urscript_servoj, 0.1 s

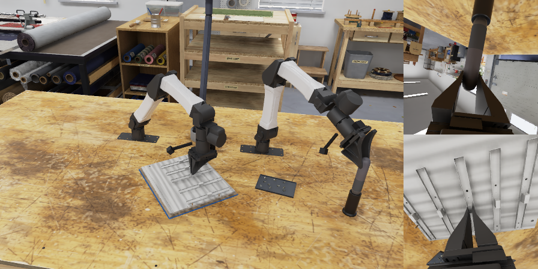R joints 55 39 71 70 90 -73, 339 26 38, 1 0 -100, -79 -61 -1, 7. L joints -41 1 106 11 90 0, 417 608 205, 67 58 -47, -65 76 0, 31. Camera 1373 222 798, -86 -14 -49, -17 99 2
servoj([0.9626, 0.6852, 1.2343, 1.2136, 1.5747, -1.2668]) # right
rq_move(233) # right
servoj([-0.7132, 0.0131, 1.8415, 0.2005, 1.5681, -0.0041]) # left
rq_move(149) # left

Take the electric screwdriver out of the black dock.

servoj([0.9624, 0.6847, 1.2450, 1.2024, 1.5748, -1.2668]) # right
rq_move(247) # right
rq_move(165) # left
